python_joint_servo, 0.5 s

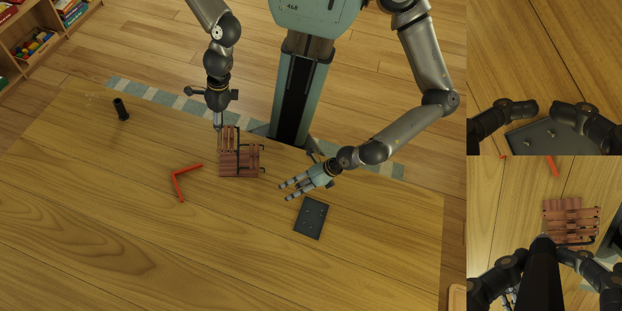R joints 122 26 -123 104 -67 21 -36, 535 -154 347, 3 -3 -100, -94 -35 -2, 21, tips 0 -22 144, 23 77 145, 0 17 145, -23 78 145. L joints 37 45 -55 94 -62 -15 77, 512 156 86, 13 -45 -88, -76 53 -38, 9, tips 0 14 129, 23 -103 129, 0 -12 131, -23 -102 129. Torso joints 836. Base. Camera 1106 123 1143, -50 -20 -85, -37 93 0
right.servo_j([2.126, 0.453, -2.150, 1.817, -1.170, 0.360, -0.635])
right.gripper.move(0.021)
right.move_thumb(0.000, -0.022, 0.144)
right.move_index(0.023, 0.077, 0.145)
right.move_middle(0.000, 0.017, 0.145)
right.move_ring(-0.023, 0.078, 0.145)
left.servo_j([0.648, 0.790, -0.956, 1.636, -1.082, -0.266, 1.351])
left.gripper.move(0.009)
left.move_thumb(0.000, 0.014, 0.129)
left.move_index(0.023, -0.103, 0.129)
left.move_middle(0.000, -0.012, 0.131)
left.move_ring(-0.023, -0.102, 0.129)
torso.move(0.836)
base.move(0.000, 0.000, 0.000)

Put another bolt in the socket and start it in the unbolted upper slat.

right.servo_j([2.128, 0.453, -2.149, 1.817, -1.171, 0.362, -0.635])
right.gripper.move(0.007)
right.move_thumb(0.000, -0.001, 0.135)
right.move_middle(0.000, -0.013, 0.130)
left.servo_j([0.738, 0.623, -0.968, 1.433, -1.282, -0.531, 1.949])
left.gripper.move(0.008)
left.move_thumb(0.000, 0.013, 0.129)
left.move_middle(0.000, -0.012, 0.130)
left.move_ring(-0.023, -0.103, 0.129)
